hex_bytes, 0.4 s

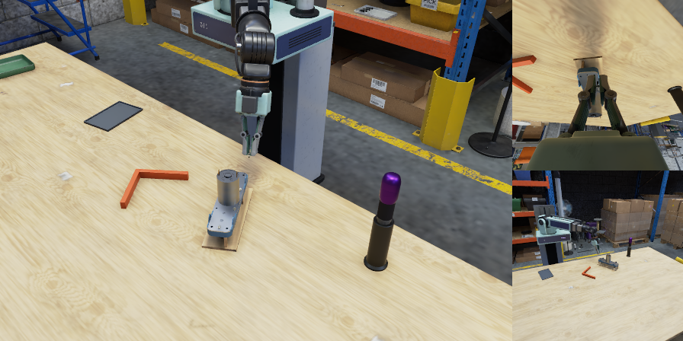R -12 648 994, -7 95 -31, 97 -1 -23, 6. Base. Camera 753, 0 58 81, 100 0 0

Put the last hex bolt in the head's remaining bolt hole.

7AB85C8507E87D37B2FF9800800800
